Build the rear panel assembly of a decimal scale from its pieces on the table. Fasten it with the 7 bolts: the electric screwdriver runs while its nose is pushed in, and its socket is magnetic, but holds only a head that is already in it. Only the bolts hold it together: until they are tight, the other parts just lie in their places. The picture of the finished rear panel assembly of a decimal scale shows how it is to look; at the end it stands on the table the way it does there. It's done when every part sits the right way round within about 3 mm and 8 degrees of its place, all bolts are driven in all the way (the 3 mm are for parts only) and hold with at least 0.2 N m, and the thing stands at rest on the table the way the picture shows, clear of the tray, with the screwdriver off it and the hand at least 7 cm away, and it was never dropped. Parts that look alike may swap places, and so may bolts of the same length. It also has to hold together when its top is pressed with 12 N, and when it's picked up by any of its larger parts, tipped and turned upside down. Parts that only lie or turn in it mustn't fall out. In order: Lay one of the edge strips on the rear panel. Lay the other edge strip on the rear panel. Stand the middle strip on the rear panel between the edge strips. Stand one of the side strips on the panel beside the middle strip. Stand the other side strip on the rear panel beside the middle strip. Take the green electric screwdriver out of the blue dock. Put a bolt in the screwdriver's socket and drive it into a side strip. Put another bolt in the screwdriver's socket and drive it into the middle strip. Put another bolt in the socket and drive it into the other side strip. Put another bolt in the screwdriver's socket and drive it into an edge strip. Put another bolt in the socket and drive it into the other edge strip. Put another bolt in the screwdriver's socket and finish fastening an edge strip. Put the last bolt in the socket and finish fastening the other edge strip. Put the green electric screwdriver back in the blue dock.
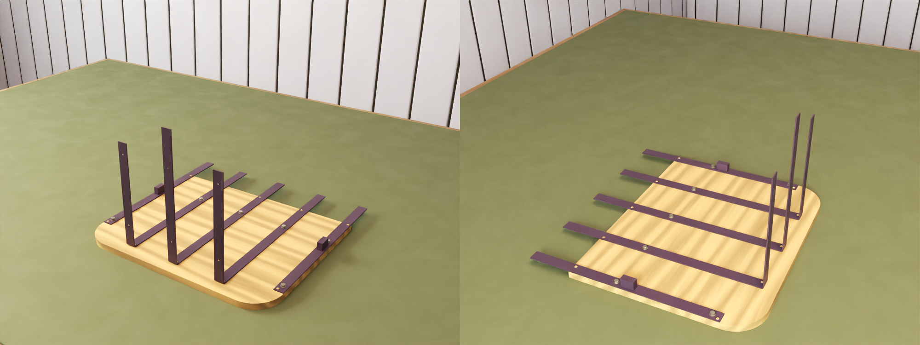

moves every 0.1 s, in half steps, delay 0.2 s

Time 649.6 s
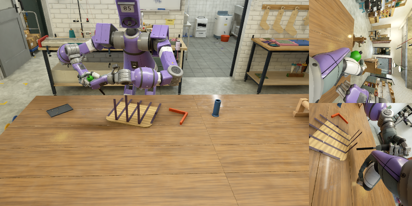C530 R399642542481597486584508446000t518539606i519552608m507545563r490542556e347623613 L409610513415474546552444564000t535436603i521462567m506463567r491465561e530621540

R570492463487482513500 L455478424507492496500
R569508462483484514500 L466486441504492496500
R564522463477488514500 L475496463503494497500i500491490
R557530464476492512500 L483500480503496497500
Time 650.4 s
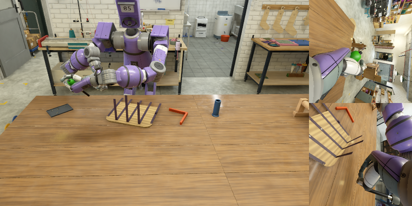C530 R424642526467587463590517461000t518539606i519551608m507545563r490542556e364631586 L394604490411473538546437563000t535436603i520462567m505463566r490465560e506614536

R507510496
R503504500497500500500 Li501492491r499491493
R500500500 Lm501492494
hold
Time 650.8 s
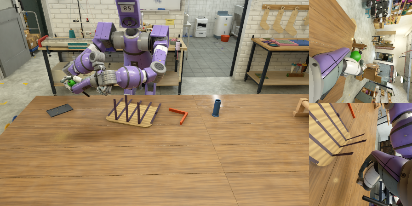C530 R428647523465582455590517460000t518539606i519551608m507545563r490542556e366634586 L394606491411473536545437563000t535436603i520462567m505463566r490465560e506615536

hold
hold
Li502492491
hold
hold
Lm499493493
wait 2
Li501492490
hold
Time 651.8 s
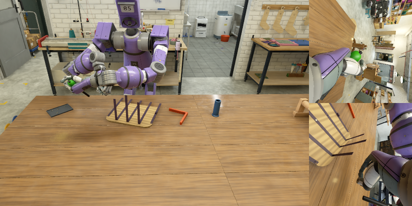C530 R428647523465582454590516460000t518539606i519551608m507545563r490542556e366634586 L394606491411473536545437563000t535436603i520462567m505463566r490465560e506615536

hold
Li500491491
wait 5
Li501492490m501493493
hold
R500500500501498499500
R499498501499494496500
R494494503499492493500
R490492507499488487500
R490492507499484484500 Li502492491
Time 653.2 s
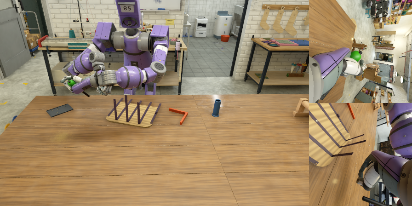C530 R428646523467582454591515462000t518539606i519551608m507545563r490542556e365634587 L394606491411473536545437563000t535436603i520462567m506463566r490465560e506615536

R489492508497480483500 Lm500492493
R489492508499480482500 Lr499490493
R487492510498480480500
R486492508498480480500 Lm499492494
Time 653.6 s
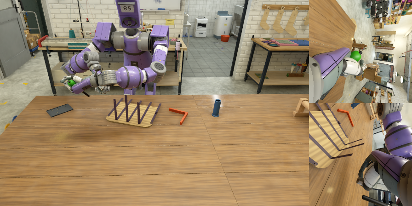C530 R427645524481584450596505472000t518539606i519551608m507545563r490542556e360633594 L394606491411473536545437563000t535436603i521462567m506463566r490465560e506615536

R487490507498480480500
R487490507499480482500 Li501492490
R487492507499480482500
R490494507499482482500
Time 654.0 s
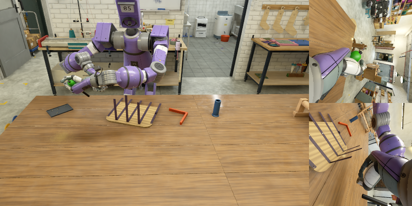C530 R425643526501585447599490487000t518539606i519551608m507545563r490542556e355631602 L394606491411473536545437563000t535436602i521462567m505462567r490465561e506615536

R491494506499484484500
R493494504499488490500 Li500492491m500493493
R496496501499492493500
R499498501499494496500
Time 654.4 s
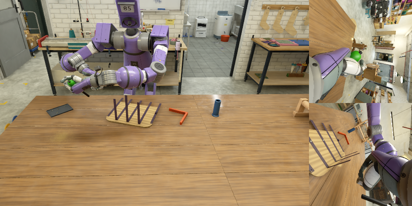C530 R423641528519583447598478501000t518539606i519551608m507545563r490542556e353631607 L394606491411473536545437563000t535436602i520462567m505462567r490465561e506615536

R499498501500498497500
hold
R500500500
hold
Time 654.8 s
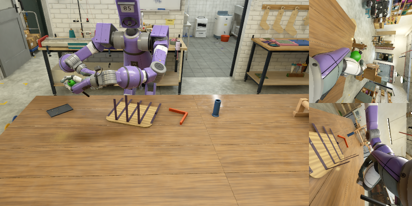C530 R423640528525582448596474505000t518539606i519551608m507545563r490542556e353631608 L394606491411473536545437563000t535436603i520462567m505462567r490465561e506615536

hold
Li501492490m501493493
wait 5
Rt500504498
Li502492491m500493493
hold
hold
hold
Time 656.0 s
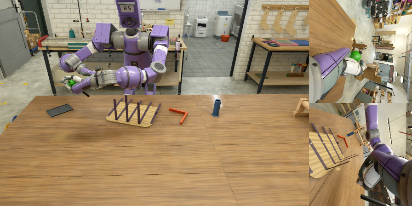C530 R423640528524582448596474505000t518539606i519551608m507545563r490542556e353631608 L394606491411473536545437563000t535436603i521462567m506463566r490465561e506615536

Lm499492493
hold
Li501492490r500491492
hold
hold
Li500491491
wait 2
Ri501495497 Lr499491493
Rt501508496i502492495m500500501r500500501
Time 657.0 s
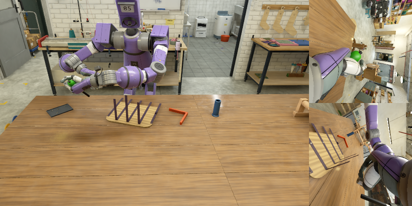C530 R423640528524582448596474505000t518539606i519551608m507545563r490542556e353631608 L394606491411473536545437563000t535436603i520462567m505463566r491465560e506615536

Rt501510494i502490493 Lm500492493
Rm500501500r500501500
Rt501511494i502489493m500500499 Li501492490
Rm500500499r500501499 Lm501492493
hold
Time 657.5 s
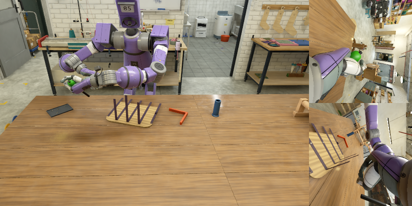C530 R423640528524582448596474505000t518539606i520551608m507545564r490543557e353631608 L394606491411473536545437563000t535436603i520462567m505463566r491465560e506615536

hold
hold
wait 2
R494506494494500500500 Li502492491r499491493
R486512486490502498500 Lm499492493
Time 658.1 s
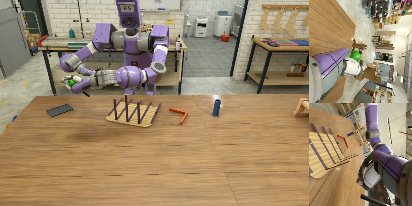C530 R423640528524582448596474505000t518539606i520551608m507545563r490544556e353631608 L394606491411473536545437563000t535436603i520462567m506463566r491465560e506615536

R481514480487504498500
R481514477484504498500
R481516477484504498500
R481518480484504498500
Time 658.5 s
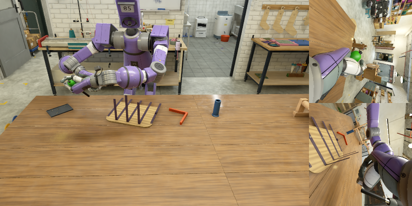C530 R420643524524577441596474505000t518539606i520551608m507545563r490544556e353632610 L394606491411473536545437563000t535436602i521462567m505463566r491465560e506615536

R479516478484504498500 Li501492490
R481516477484504498500
R485510479489504500500
R489502483492502500500 Li500491491
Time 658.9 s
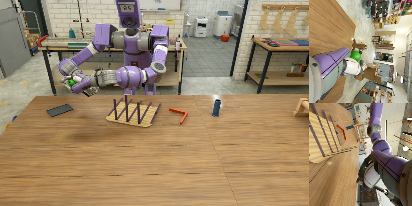C530 R415646519524570432596473505000t518539606i520551608m507545563r490544556e354635613 L394606491411473536545437563000t535436603i520462567m505463566r491465560e506615536

R493496490
R499496496 Lm500492494
R500496497
hold
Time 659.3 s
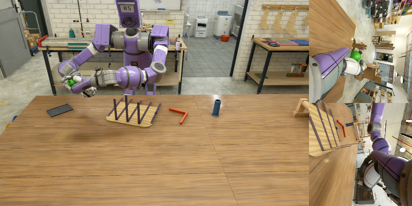C530 R413646516523566429596473506000t518539606i520551608m507545563r490544556e355637613 L394606491411473536545437563000t535436603i520462567m505463566r490465560e506615536

R500498497
R500498497 Li501492490
R500500497
R500502497 Lm501493493
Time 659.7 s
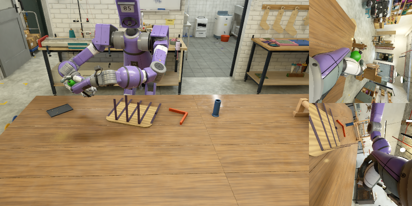C530 R413646515523566429596473506000t518539607i520551608m507545563r490544556e355637613 L394606491411473537545437563000t535436602i520461567m505462567r490465561e506614536

R500502497
R500502497
R501502496
Lr499491492
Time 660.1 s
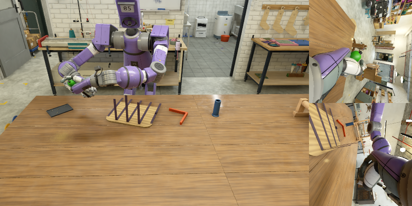C530 R413646515523566429596473506000t518539607i520551608m507545563r490544556e356637612 L394606491411474537545437564000t535436602i520462567m506462567r490465561e506615536

L499498501i502492490
Lm500493493
hold
hold
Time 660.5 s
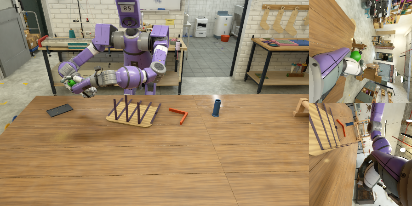C530 R413647515523566429596473506000t518539606i520551608m507545563r490544556e356638612 L394606491411474537545438564000t535436603i520462567m506463566r490465560e506615536

hold
hold
Li501491491m499492493
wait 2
R500498500
R501496501503500500500 Lm500492494
R500496503507500502500 Li501491491
R500496503513498502500
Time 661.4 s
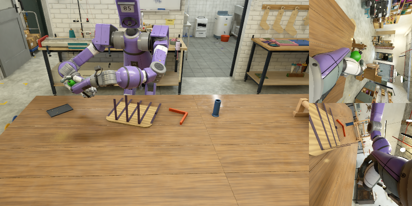C530 R413646515523566429596473506000t518539607i520551608m507545563r490544556e356637612 L394606491411474537545438564000t535436603i520462567m505463566r490465560e506615536

R500496500518494502500
R500496500524494502500 L500500500501500499500r499491493
R500496500525494503500
R500496500523496503500
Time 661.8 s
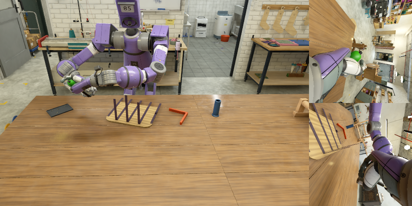C530 R413646515524574437596473505000t518539607i520551608m507545563r490544556e355635609 L394606491411474537545437564000t535436603i520462567m505462567r490465560e506614536

R500496500513502504500t502511493
R500498500504510510500
R501498501501514516500
R503498500504518518500
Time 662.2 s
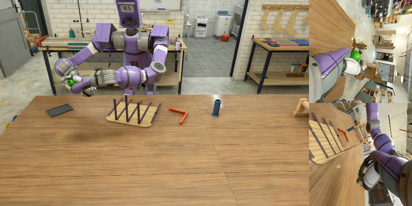C530 R413646516521582447597476502000t518539607i520551608m507545563r490544556e355633603 L394606491411474537545437563000t535436602i520461567m505462567r490465560e506614536

R503500500504520521500 Li500492490m501493493
R503500500504522524500
R503500500504522524500
R503498500502522523500
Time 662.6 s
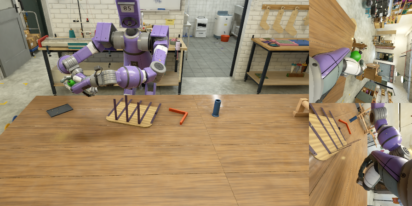C530 R413646516502585448599491488000t518539607i520551608m507545563r490544556e354630602 L394606491411474537545437563000t535436603i520462567m506462567r490465560e506614536

R503498500502524523500
R503500500504524524500 Lm500493493
R503500500504522524500
R504500499504522524500 Li501492490
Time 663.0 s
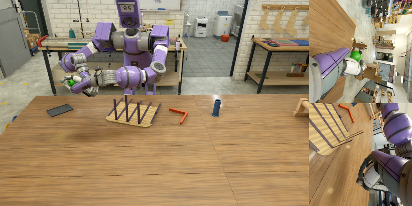C530 R413646516478585452595508471000t518539607i520551608m507545563r490544556e355628597 L394606491411474537545437563000t535436603i520462567m506463566r490465560e506614536

R503500500504524524500
R503500500504524524500
R503500497504524524500 Lm499492493
R503500497504522524500
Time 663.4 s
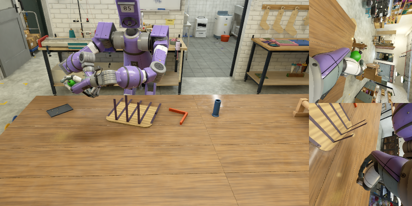C530 R412646516456580460586525456000t518539607i520551608m507545563r490544556e360628589 L394606491411474537545437563000t535436603i520462567m506463566r490465560e506614536

R501500499504522524500
R503500500502522523500 Lr500491493
R503500500502518520500
R503500500503512514500
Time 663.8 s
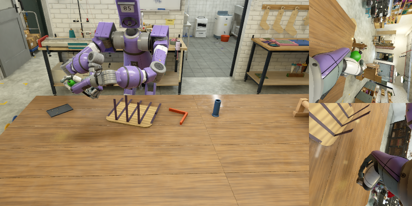C530 R412646516436572471572540443000t518539607i520551608m507545563r490544556e367627579 L394606491411474537545437563000t535436603i520462567m505463566r490465560e506614536

R500498500501506507500 Li502492491
hold
R500500500 Lm500492493
hold
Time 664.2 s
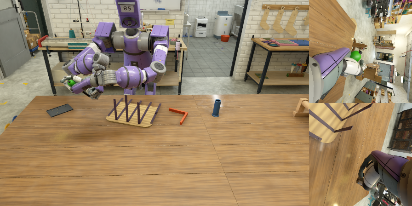C530 R412646516428566477563547438000t518539607i520551608m507545563r490544556e371627575 L394606491411474537545437563000t535436603i520462567m505463566r491465560e506614536

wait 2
Rt501511494i501490493 Li501491491
Rt501508495i501492494
Rt501507496i501494495
Rt501505497i500495496 Li500492491m501492493r499491492
Ri499495497
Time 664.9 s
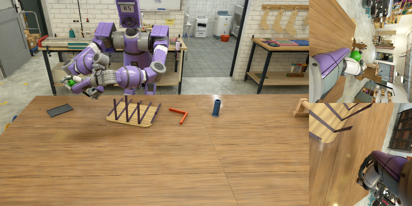C530 R412646516429566477563547438000t518539607i520551608m507545563r490544556e371627575 L394606491411474537545437563000t535436602i520461567m505463566r491465560e506614536

R500500503t501504498i499496497
R500502503i501496498r500499500
R501504504m500500501r500499501
R501506504t500503498m500500502 Lm499492494
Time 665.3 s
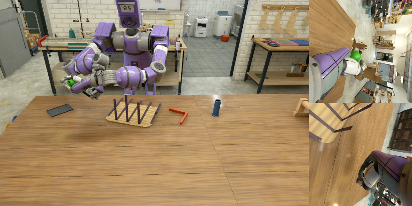C530 R412646516429566477563547438000t519539607i519551608m507545563r490544556e371627575 L394606491411473537545437563000t535436602i520461567m506463566r491465560e506614536

R501508510i500497498r500499501
R503512514r500499501 Lr499491493
R503510511t499503499m500499501r500500501 Li501492490
R500506506m500499502r500500501
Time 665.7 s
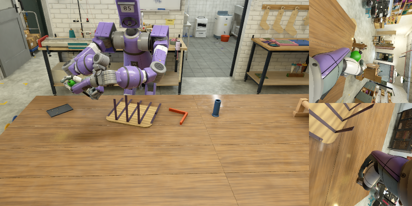C530 R412647517429566477563547438000t519540606i519551608m507545565r490542557e371627575 L394606491411473537545437563000t535436602i520461567m505462567r491465560e506614536

Rr500500501 Lm500493493
Rt500502499
Rr500500501
hold
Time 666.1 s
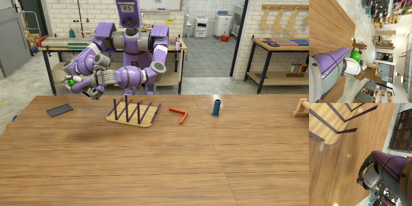C530 R412648519429566477563547438000t518540606i519551608m507544566r490542558e371628576 L394606491411474537545437563000t535436603i520462567m505462567r490465560e506614536

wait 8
Li502492491
hold
hold
Lm501492493
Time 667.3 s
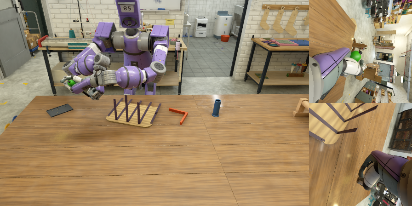C530 R412648519429566477563547438000t518540606i519551608m507544566r490542559e371628576 L394606491411474537545437563000t535436603i520462567m505463566r490465560e506614536

hold
hold
Li501492490
hold
Lm499493493
Li500492491
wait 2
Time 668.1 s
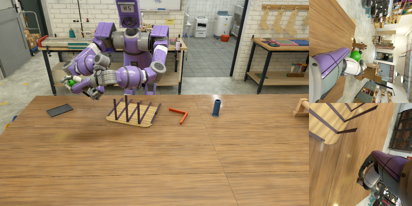C530 R412648519429566477563547438000t518540606i519551608m507544566r490542559e371628576 L394606491411474537545437563000t535436602i521462567m506463566r490465560e506614536

hold
hold
hold
hold
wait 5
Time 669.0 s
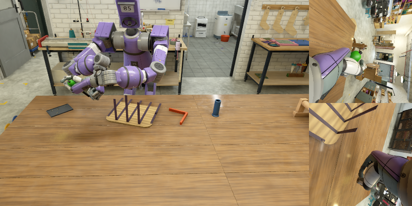C530 R412648519429566477563547438000t518540606i519551608m507544566r490542559e371628576 L394606491411474537545437563000t535436602i520462567m505463566r490465560e506614536

Li501492491
hold
Lm501492494
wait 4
R506502509500500497500t500503498i501496497 L504492496500500500500m500493493
R517504526500498494500t500504498m500501499r500500499 L510476487499502504500
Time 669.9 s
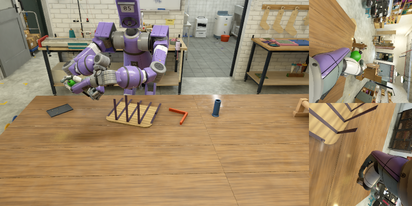C530 R412648519429566477563547438000t518540606i519551608m507544566r490542559e371628576 L394606491411474537545437563000t535436602i520462567m506462567r490465560e506614536

R518512538502494487500m500501498r500500498 L524462491496504507500m499493493
R505530543503488477500r500501498 L541462508494506511500
R488546542505486470500 L556466526493508515500i502492490e555522505
R478554538505484468500m500500499 L562474541493510518500
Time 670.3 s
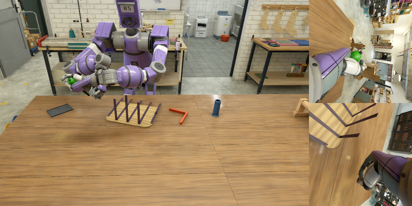C530 R415650523432570476567544440000t518540606i520550607m507545565r490542558e370630578 L397602489412471539548439563000t535436602i520462567m506463567r490465560e507614536

R473558535506484466500r500500499 L563478548493510518500
R471556533508484468500 L566484553493510518500
R475548535508482468500 L567488558491508520500e562546529
R482542539510482468500 L568494562491508520500i501492491
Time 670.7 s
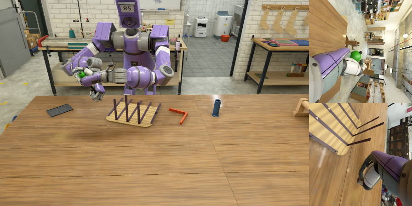C530 R412661531453584472581529450000t518540606i520550607m507545564r490543557e358633598 L409595497419463545558449563000t535436602i521462567m505463566r490465560e519621538

R489530544512484469500 L570498566491508517500
R499516548515484472500 L572504569493506513500
R510502551516484473500 L575512575493504513500
R525490551517486478500 L571518576493502510500i500492491e567538561
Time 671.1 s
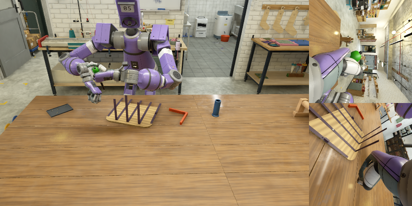C530 R409670540477594474592512462000t518540606i520550607m507545564r490543556e349627614 L424594510426456551567461563000t535436602i521462567m505463566r490465560e532630545

R537486544516488482500 L567524575490500507500
R555490533514490486500 L567530572486500505500m501492494
R569496522514492489500 L567536572483502503500e560526573
R579502510513494493500 L565542573480502500500
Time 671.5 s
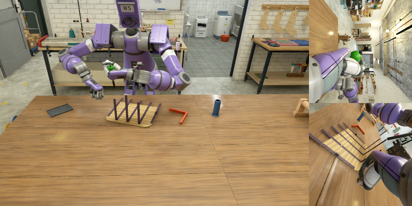C530 R414669551496599483596500473000t518540606i520550607m507545564r490543556e346623619 L440597526429454554570469565000t535436602i520462567m505463566r490465560e548638558

R585506501510496496500 L562542570479502498500
R593510496507498499500 L561546569475502497500
R599514488506500500500 L560550567472502497500e551500581
R602516482 L558552566472502497500m500493493
